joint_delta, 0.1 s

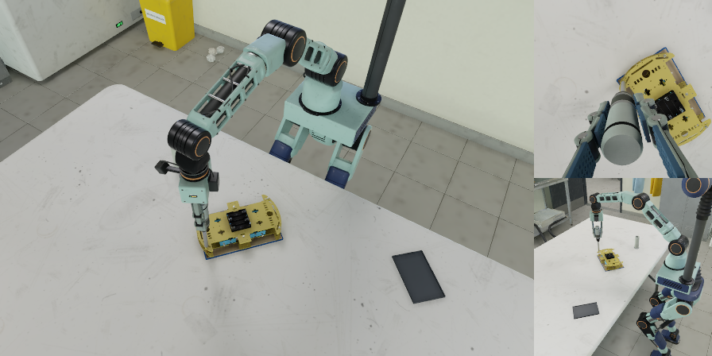R joints 3 46 1 56 -1 78 58, 661 -26 957, 0 0 -100, -86 -50 0, 34. Torso joints 279. Base. Camera 1087 396 1830, -55 -31 -77, -52 85 3

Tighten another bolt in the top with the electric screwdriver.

R502501501506502493500486 B500500500
